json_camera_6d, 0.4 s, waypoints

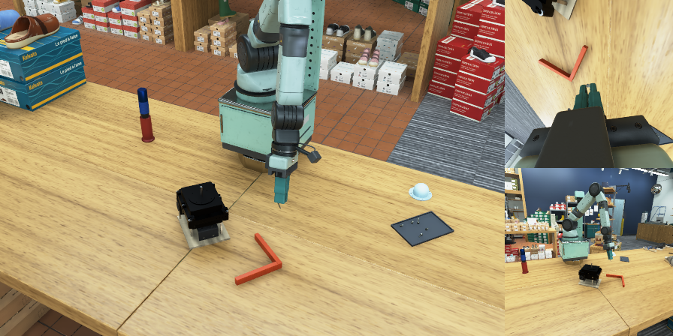R 76 79 1357, -6 95 30, 40 -25 88, 6. Camera 973, 0 -82 -57
{"arm": {"position": [0.076, 0.079, 1.357], "rotation": [-0.916, -0.167, 0.364, 0.396, -0.254, 0.882], "gripper": 0.006}}

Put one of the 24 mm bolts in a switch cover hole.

{"arm": {"position": [-0.011, 0.080, 1.348], "rotation": [-0.864, -0.487, 0.132, 0.368, -0.431, 0.824], "gripper": 0.000}}
